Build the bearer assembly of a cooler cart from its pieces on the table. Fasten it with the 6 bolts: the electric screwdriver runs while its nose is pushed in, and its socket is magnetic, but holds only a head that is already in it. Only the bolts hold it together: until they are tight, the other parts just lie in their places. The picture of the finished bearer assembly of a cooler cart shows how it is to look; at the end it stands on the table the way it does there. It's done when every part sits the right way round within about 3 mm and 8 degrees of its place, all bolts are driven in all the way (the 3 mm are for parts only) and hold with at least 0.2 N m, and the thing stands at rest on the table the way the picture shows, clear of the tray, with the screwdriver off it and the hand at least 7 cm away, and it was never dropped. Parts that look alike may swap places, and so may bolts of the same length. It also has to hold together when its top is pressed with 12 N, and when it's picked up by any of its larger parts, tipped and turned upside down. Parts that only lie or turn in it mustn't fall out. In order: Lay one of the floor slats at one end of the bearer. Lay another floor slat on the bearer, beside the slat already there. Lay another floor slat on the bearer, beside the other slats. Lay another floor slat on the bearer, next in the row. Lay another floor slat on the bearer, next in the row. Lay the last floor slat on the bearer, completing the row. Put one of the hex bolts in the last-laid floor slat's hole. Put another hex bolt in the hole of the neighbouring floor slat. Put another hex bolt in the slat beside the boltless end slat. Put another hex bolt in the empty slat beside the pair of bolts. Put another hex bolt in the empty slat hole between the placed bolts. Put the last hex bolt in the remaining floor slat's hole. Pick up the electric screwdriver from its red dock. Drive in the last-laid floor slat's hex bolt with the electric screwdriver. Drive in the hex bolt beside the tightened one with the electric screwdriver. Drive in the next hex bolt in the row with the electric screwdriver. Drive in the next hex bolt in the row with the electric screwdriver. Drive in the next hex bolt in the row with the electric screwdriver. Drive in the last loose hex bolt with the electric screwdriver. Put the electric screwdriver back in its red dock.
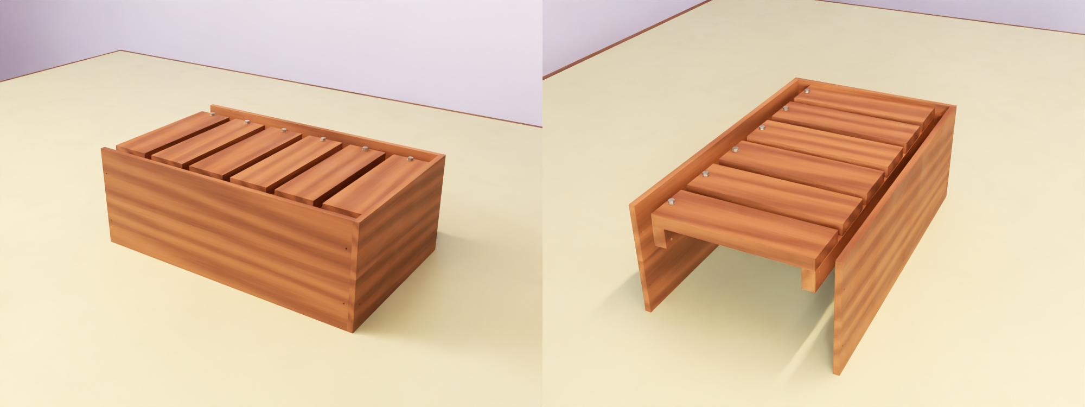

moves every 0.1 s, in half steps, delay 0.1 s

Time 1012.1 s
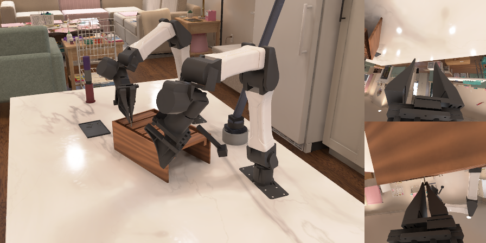C523 R454637572532548418594497535006 L488623473446582520463498407045

R503530503
hold
hold
R504530505
hold
R504530505508500493500
hold
hold
hold
R504530505
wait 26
R499522509508502498500
R493508511508506504500
R493506511508506506500
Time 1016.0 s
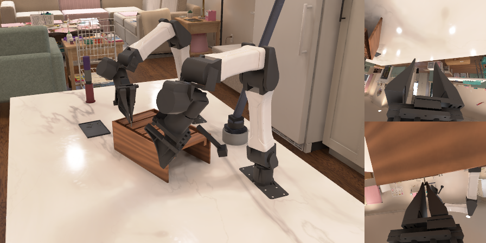C523 R454637572532547418594497534006 L488623473446582520463498407045

R490506514
R495514512509504501500
R495528510510504499500
R499530509510504497500
R504528507508500493500
R504526507
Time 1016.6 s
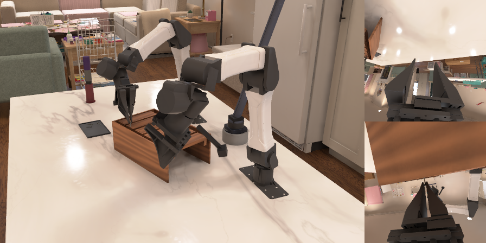C523 R454638572530549418594497533006 L488623473446582520463498407045

hold
hold
hold
hold
hold
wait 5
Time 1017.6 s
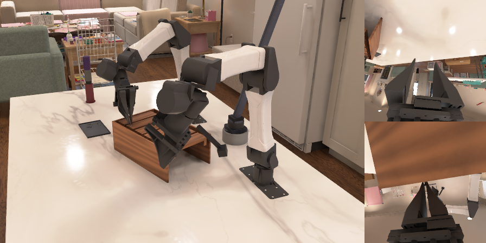C523 R454638572531549419594497534006 L488623473446582520463498407045

hold
hold
hold
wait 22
R502522506505500496500
R501524504503500497500
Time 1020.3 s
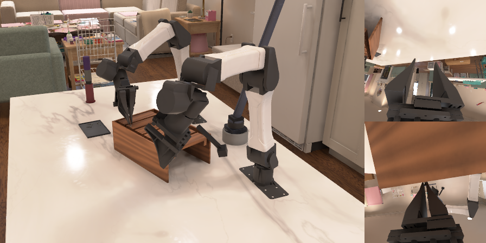C523 R454639572531549419594497534006 L488623473446582520463498407045

hold
R503518501503500497514
R503514501501500497506
R501510502
hold
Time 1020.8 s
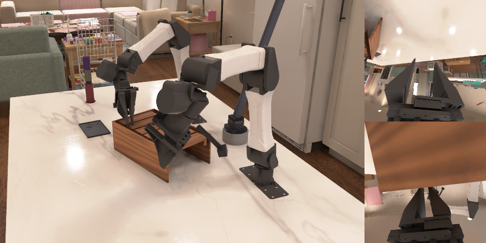C523 R454640572531549419594497534012 L488623473446582520463498407045

hold
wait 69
R500506500
R498496501498500501500
R497480503497498503500
R494466506497500503500
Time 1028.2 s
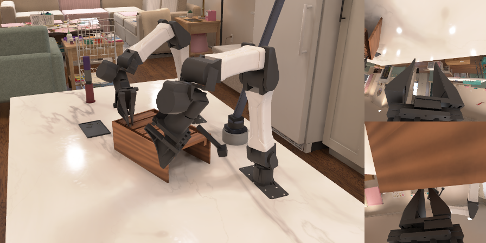C523 R454640572531549418594497534012 L488623473446582520463498407045

R489454512499502503500
R474456518506512498500
R458468526516524491504
R442478537525536486500
R434488543532544482500
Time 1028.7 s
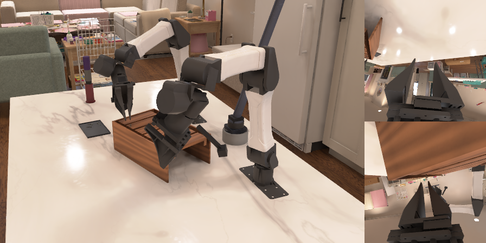C523 R449634577525554420597490524016 L488623473446582520463498407045

R427506554539556476500
R420524567544566472500
R419538575546572471500
R420546579544576472503
R423552582540578475500
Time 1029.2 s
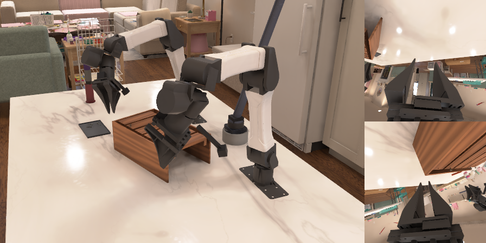C523 R430637591500576435591472468017 L488623473446582520463498407045

R427554588539580477495
R428554591538582480500
R433552594537582484500
R438552597534582487500
R440550598532582490500
